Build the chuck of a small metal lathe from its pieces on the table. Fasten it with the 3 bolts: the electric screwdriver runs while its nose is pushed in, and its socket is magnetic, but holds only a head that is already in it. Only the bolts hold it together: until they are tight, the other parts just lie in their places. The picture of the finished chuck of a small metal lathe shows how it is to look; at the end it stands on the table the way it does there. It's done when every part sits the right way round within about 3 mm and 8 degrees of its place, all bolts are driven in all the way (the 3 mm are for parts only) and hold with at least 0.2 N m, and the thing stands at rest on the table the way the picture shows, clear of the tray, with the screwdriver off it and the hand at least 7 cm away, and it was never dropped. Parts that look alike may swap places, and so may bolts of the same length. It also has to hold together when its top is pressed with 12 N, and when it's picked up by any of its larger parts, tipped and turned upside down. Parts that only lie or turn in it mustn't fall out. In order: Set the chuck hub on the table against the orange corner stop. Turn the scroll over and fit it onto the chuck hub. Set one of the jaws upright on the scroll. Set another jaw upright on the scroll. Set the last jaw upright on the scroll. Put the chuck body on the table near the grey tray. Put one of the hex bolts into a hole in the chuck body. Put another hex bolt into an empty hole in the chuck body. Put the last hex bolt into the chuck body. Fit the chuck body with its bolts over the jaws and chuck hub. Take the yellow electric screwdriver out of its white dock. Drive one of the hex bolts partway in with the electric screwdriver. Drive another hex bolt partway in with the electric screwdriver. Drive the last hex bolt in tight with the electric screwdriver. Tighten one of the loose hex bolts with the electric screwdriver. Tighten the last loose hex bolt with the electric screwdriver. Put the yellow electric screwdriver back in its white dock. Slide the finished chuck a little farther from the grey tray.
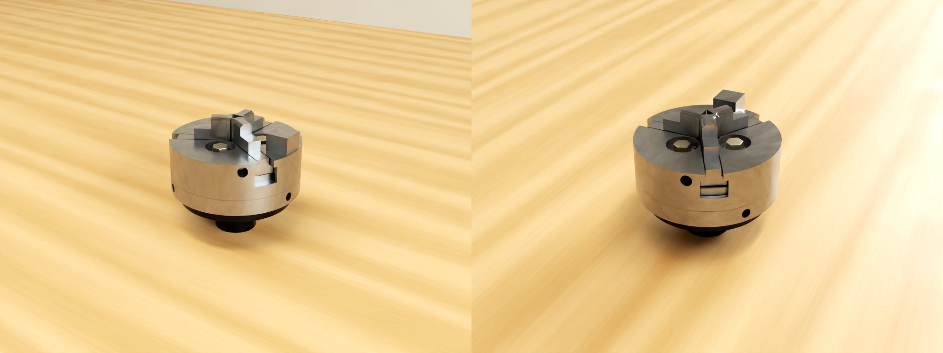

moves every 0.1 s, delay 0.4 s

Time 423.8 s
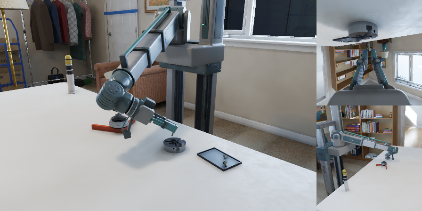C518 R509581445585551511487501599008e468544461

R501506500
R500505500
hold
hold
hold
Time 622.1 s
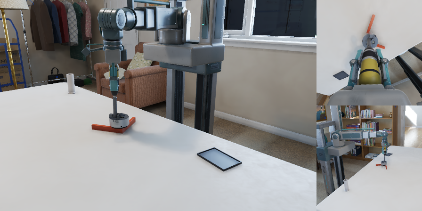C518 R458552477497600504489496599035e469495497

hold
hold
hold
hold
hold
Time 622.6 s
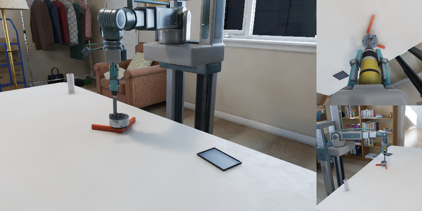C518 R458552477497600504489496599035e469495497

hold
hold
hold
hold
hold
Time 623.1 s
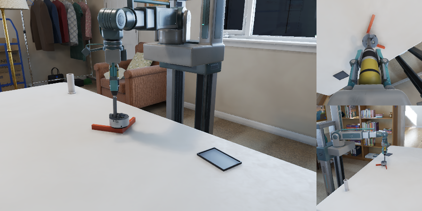C518 R458552477497600504489496599035e469495497

hold
hold
hold
hold
hold
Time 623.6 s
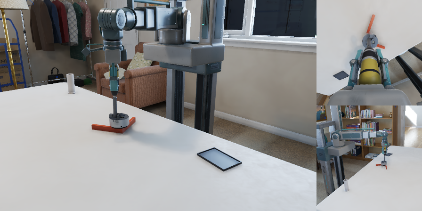C518 R458552477497600504489496599035e469495497

hold
hold
R501511497
R501508499
R500505500
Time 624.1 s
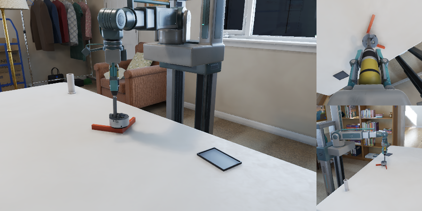C518 R458552477497600504489496599035e469495497

R500502502
R499499503
R499496503
R499497503
hold
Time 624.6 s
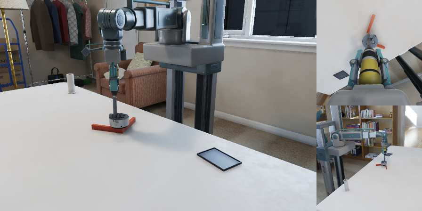C518 R457552477498600502489498599035e468495498

hold
hold
hold
hold
hold
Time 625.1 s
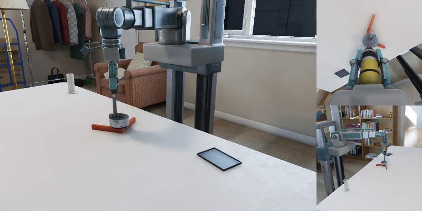C518 R457551478499600500489500599035e468494501

hold
hold
hold
hold
R500500500
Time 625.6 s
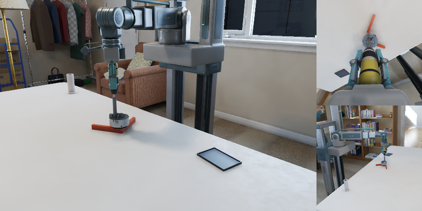C518 R457551478499600500489500599035e468494501

R499500498
R499500497
hold
hold
hold
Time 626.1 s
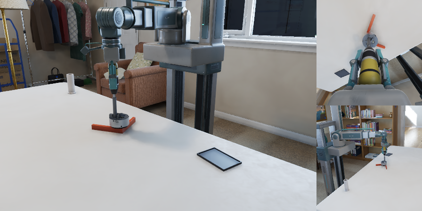C518 R457551478500600500489500599035e467494500

hold
hold
hold
hold
hold
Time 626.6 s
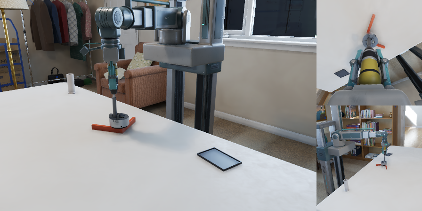C518 R457551477500600501489499599035e467494499

R499499499
R500498499
R500496499
R500493499
R500491500
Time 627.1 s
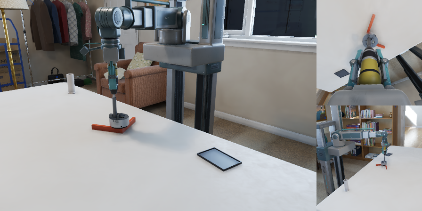C518 R457551477500600502489498599035e467494499

R500490500
R500491502
R500492501
R500492501
R501492500
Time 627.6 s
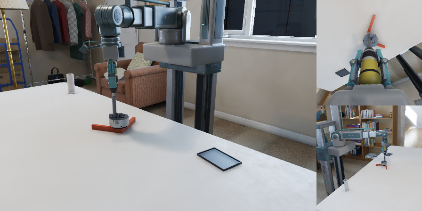C518 R457549477500600501489499599035e467492499

R501492500
R503494500
R505496500
R507498500
R507499500
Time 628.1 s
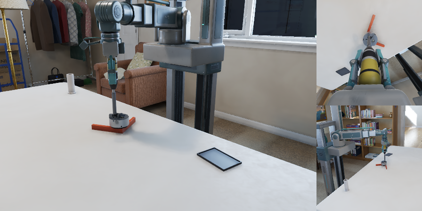C518 R457546477500600501489499599035e467490500

R507499501
R506500500
R506500500
R506500500
R507499501
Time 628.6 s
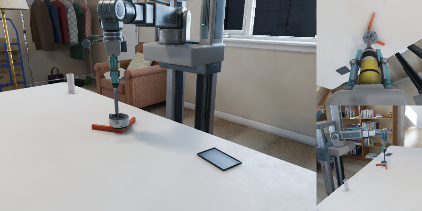C518 R460545477500600501489499599035e469489500

R507499501
R508499501
R507499500
R505499500
R503499500
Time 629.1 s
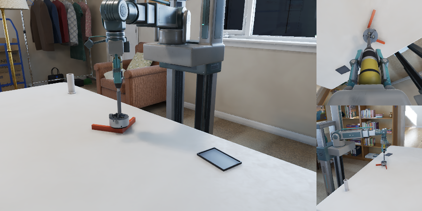C518 R462545477500600501489499599035e471489500

hold
hold
hold
hold
hold
hold
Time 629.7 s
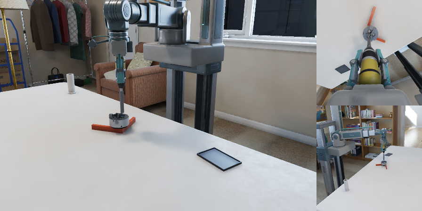C518 R464545477500600501489499599035e473489500

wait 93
R499503500
R499506499
R499508499
R500508499
R500506499
R500505500
R500504500
R501503500
R501503500
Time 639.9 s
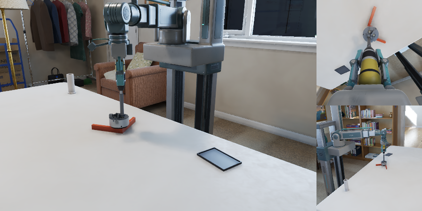C518 R464548477500600501489499599035e473492500

R501504500
R500506500
R500506500
hold
hold
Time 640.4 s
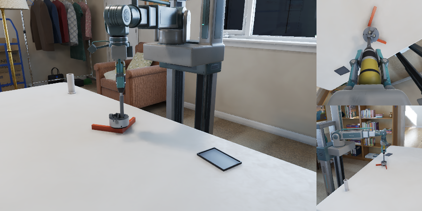C518 R464550477499600501489499599035e473493500

hold
hold
hold
R500502500
hold
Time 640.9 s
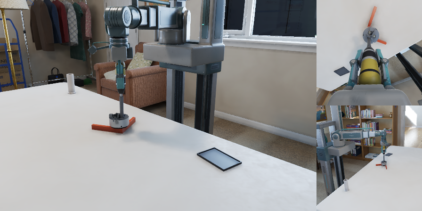C518 R464551477499600500489499599035e473494500

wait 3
R500504500
R500507500
R501510500
R501511500
R500511499
R499512498
R498512496
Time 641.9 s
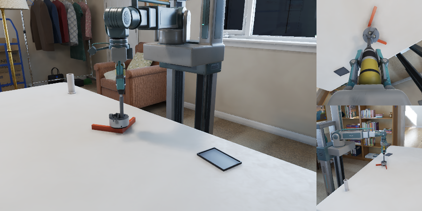C518 R464552477499600500489500599035e473495500

R498513495
R498513495
R497513494
R497513494
hold
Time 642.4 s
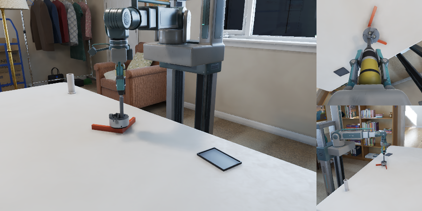C518 R463552477500600501489499599035e473495499

R498513495
hold
R499513496
hold
hold
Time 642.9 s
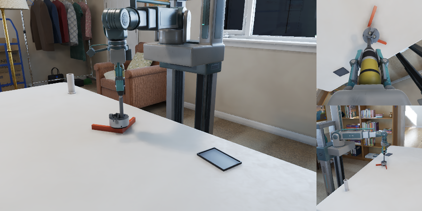C518 R463552476501600503489497599035e471495497

hold
hold
hold
hold
hold
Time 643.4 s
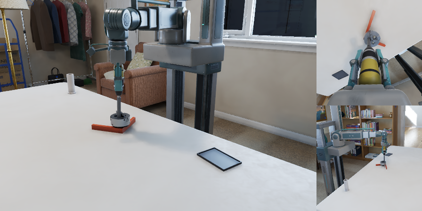C518 R462552476496600504490495599035e473495497

hold
hold
hold
hold
hold
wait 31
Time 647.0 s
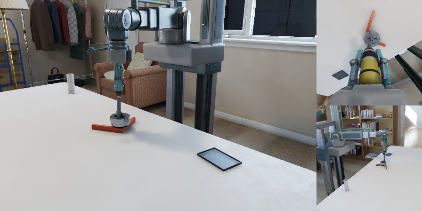C518 R462552476496600504490495599035e473495497

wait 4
R502512496
R501509497
R500507498
R500505499
R500502500
R499500502
R499497502
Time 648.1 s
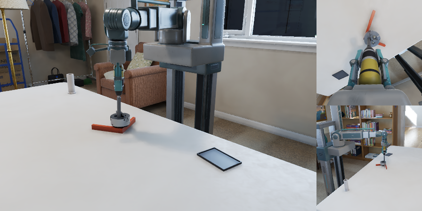C518 R462552476497600504490496599035e472495497

R499496503
R499497502
hold
hold
hold
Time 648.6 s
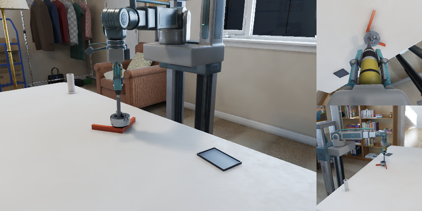C518 R461551477499600501489499599035e471494500

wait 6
R500498501
R500496501
R500494501
R500493500
R500493500
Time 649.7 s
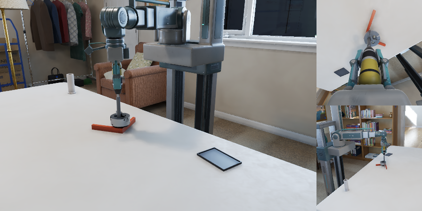C518 R461551478500600500489500599035e470494501

R500493500
R500493500
R500493500
R500493499
R500493499
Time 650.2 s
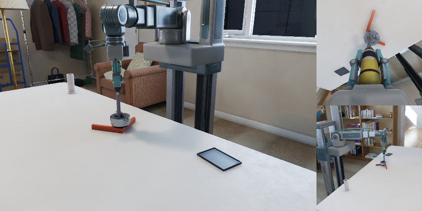C518 R461548478500600501489499599035e470492500

R501493499
R502494499
R502496499
hold
hold
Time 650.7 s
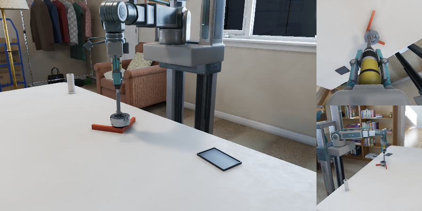C518 R461546478500600501489499599035e470490500

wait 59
R500498500
R500494500
R499488501
R495483509500502500500
R489480519500505500500
R480483532500509500500
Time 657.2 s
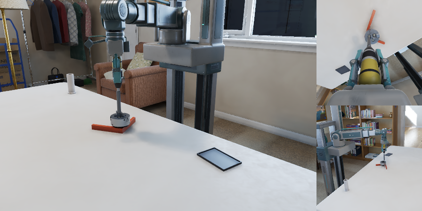C518 R461545477500600501489499599035e471489500

R473489542500512500500
R467493548500514500500
R465495551500515500500
R464495553500516500500
R463495555501516500500
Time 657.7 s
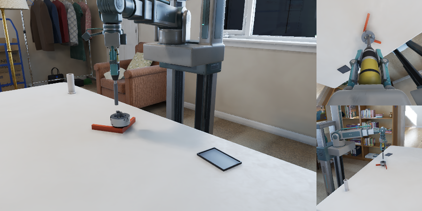C518 R455538486500600500498500600035e466484508

R464495556501516501500
R466495555501515501500
R466496554501515501500
R466496554500516500500
R465496554500516500500
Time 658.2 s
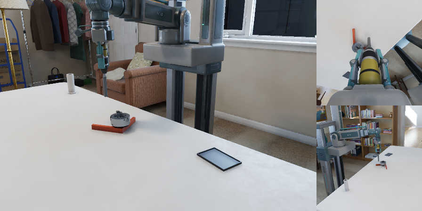C518 R439536510501600500522500597035e455482528

R467495553500516500500
R467493552501515501500
R466492551501516501500
R464492551501516501500
R464492551501516500500
